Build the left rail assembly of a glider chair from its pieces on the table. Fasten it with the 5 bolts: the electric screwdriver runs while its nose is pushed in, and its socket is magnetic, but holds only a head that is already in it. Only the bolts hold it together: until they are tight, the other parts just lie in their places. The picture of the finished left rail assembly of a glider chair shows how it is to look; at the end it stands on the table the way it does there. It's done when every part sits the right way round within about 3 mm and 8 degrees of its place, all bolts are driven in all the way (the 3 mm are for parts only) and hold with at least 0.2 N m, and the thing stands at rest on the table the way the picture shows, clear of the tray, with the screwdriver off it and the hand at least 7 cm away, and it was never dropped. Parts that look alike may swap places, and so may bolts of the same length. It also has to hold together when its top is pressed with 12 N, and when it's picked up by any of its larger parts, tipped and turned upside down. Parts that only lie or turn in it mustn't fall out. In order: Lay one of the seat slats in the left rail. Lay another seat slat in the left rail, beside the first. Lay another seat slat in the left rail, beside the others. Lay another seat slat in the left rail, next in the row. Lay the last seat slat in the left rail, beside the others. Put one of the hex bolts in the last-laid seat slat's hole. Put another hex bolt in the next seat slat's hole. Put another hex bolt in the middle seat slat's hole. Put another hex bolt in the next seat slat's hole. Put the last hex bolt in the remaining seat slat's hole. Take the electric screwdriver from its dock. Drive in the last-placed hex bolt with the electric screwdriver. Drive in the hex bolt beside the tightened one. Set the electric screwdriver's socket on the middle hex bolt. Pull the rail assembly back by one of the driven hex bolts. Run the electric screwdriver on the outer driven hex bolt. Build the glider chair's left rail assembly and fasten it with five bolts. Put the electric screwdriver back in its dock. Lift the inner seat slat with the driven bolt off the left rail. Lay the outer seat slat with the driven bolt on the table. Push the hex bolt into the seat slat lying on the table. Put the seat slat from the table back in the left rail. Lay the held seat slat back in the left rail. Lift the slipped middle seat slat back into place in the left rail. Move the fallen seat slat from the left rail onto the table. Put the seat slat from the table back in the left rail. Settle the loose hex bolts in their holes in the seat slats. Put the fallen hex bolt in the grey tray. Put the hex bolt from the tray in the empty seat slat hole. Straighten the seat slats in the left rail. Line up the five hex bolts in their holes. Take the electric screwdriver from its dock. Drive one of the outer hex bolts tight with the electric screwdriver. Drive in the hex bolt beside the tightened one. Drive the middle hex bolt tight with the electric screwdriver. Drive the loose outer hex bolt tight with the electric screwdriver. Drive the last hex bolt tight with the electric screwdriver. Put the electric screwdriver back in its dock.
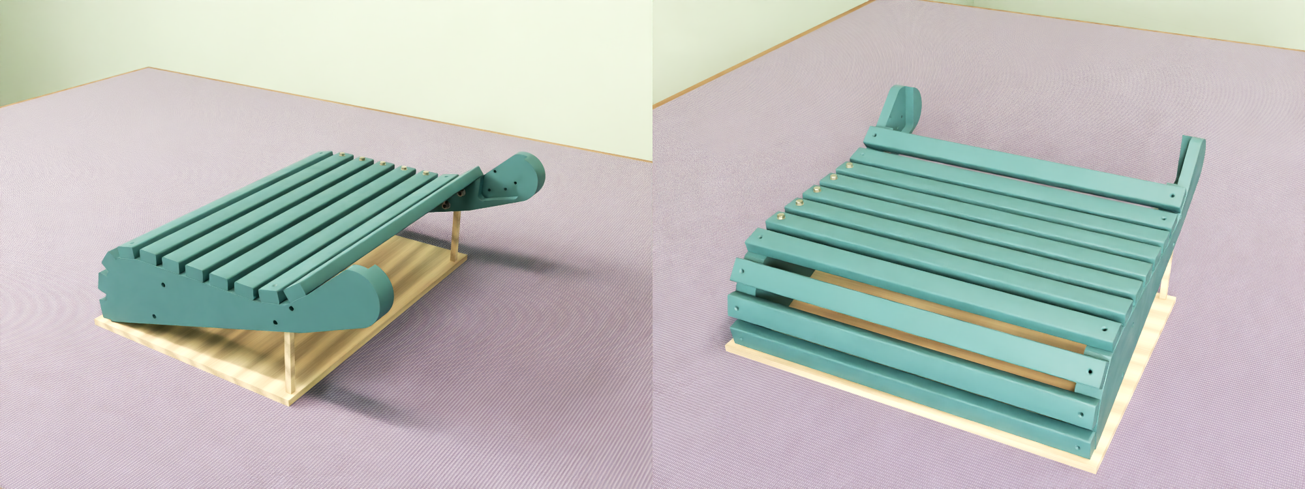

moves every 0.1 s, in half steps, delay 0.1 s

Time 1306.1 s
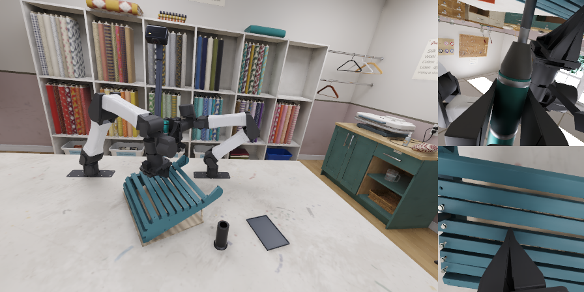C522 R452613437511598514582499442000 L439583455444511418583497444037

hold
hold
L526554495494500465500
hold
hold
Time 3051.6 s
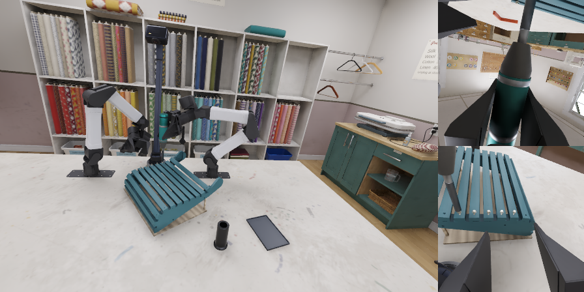C522 R413601468539543418425464445062 L435578464431524432570499428037

L487466494
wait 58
R502496501496498501500
R495502494505504497500
R487510488515510492500
R479516479527516485500
R472522473540522478500
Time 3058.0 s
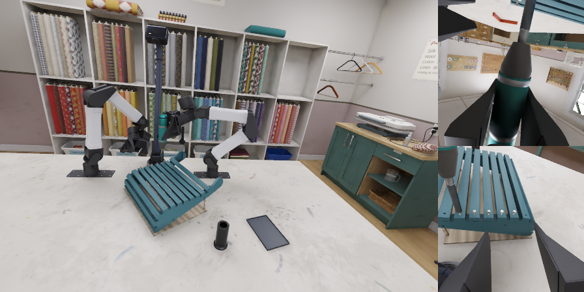C522 R413601467538543418424464446062 L435579464431524432570498429037

R468528468550526473500
R468532468555528470500
R470536474555528468500
R475540480557526469500
R479540486557526469500
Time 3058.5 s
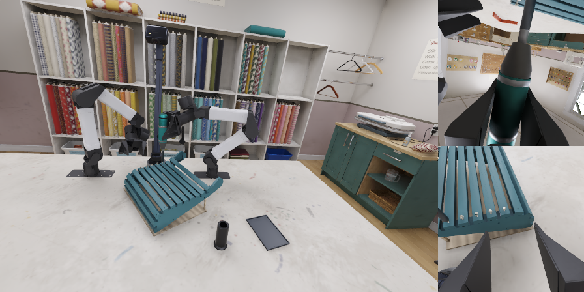C522 R409604462536555425415486449062 L435579464431524432570498429037

R482540491558526467500
R487538494560524468500
R490538499560524468500
R495538503560522468500
R498538506560522468500
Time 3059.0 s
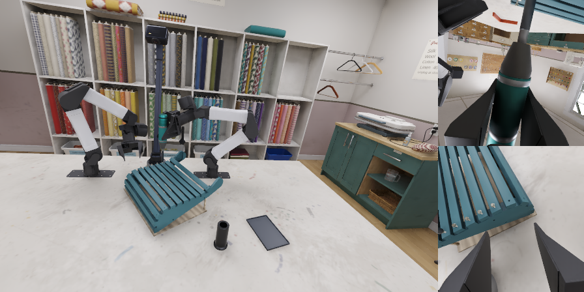C522 R406608460538568437409514460062 L435579464431524432570498429037

R501536511560520468500
R504534514557518469500
R506530514552516473500
R508526515544512479500
R506522514
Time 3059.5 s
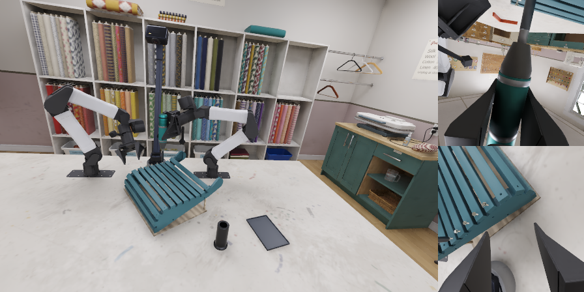C522 R406611460545576453411538476062 L435579464431524432570498429037

hold
hold
hold
hold
R498510501507502498500
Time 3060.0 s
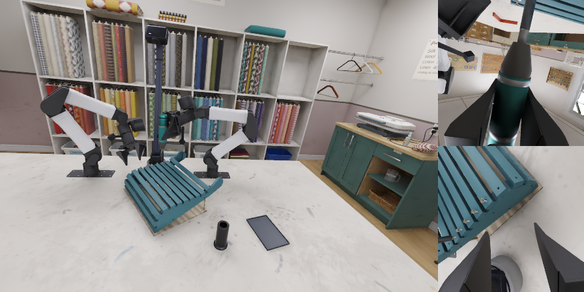C522 R407613462547578459412543481062 L435579464431524432570498429037

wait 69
L490470497500498513500
L494486498501500504500
L500514500500502492500
L510556503498506470500
L517584505498508456500
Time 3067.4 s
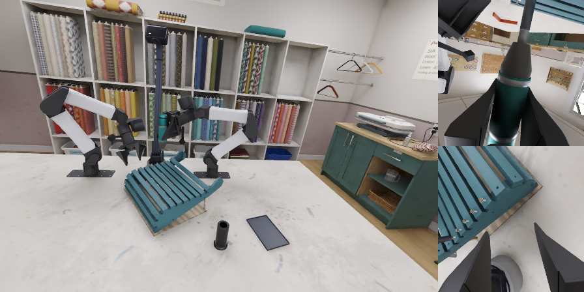C522 R407613462547578460412544482062 L435579464431524432570498429037

L520588504
L522582502498506458500
L524580503
hold
hold
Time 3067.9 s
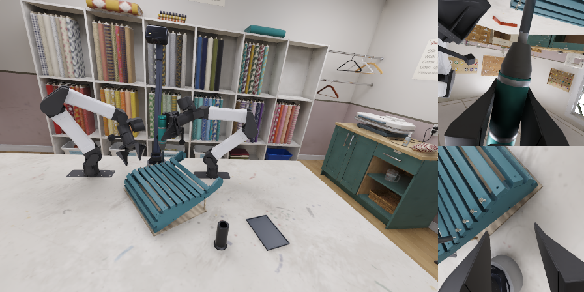C522 R407613462547578460412544482062 L434581465431527433569496428037

hold
hold
L527572502
hold
hold
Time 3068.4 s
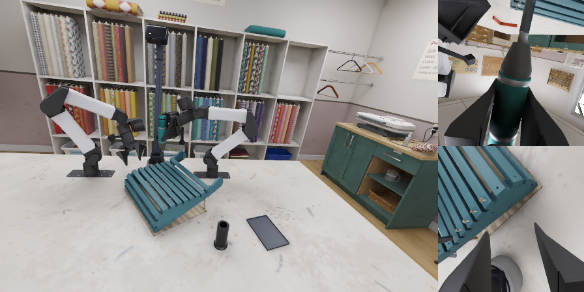C522 R407613462547578460412544482062 L434581465431527433569496428037

hold
hold
hold
hold
hold
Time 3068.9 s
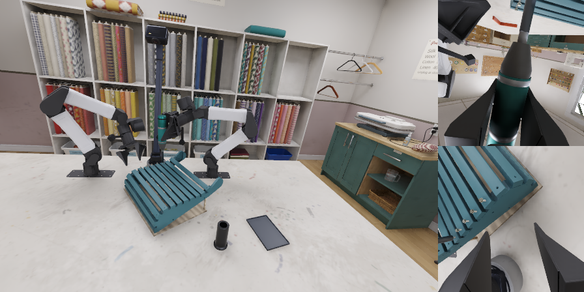C522 R407613462547578460412544482062 L434581465431527433569495428037

hold
hold
hold
hold
L524572503499506462500
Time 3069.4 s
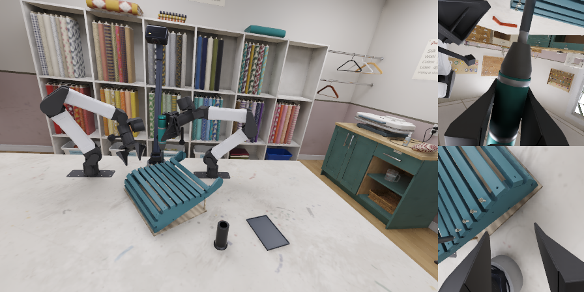C522 R407613462547578460412544482062 L434581465431527433569495428037

L524576505
hold
L524576505501506463500
hold
L524574505
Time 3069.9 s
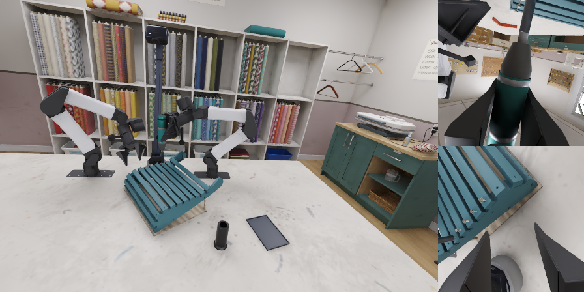C522 R407613462547578460412544482062 L434582465431528433569495428037

hold
hold
L526574505501506463500
hold
L526574505
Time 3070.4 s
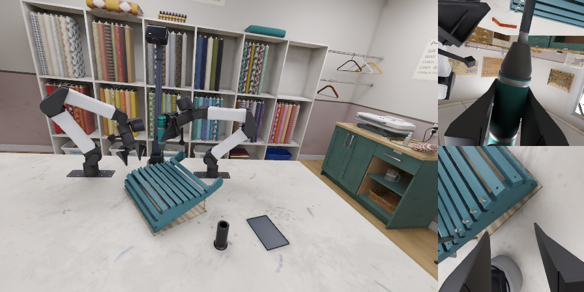C522 R407613462547578460412544482062 L434582465431528433569495428037

hold
L526574505
hold
L526576505
L525576507501506463500
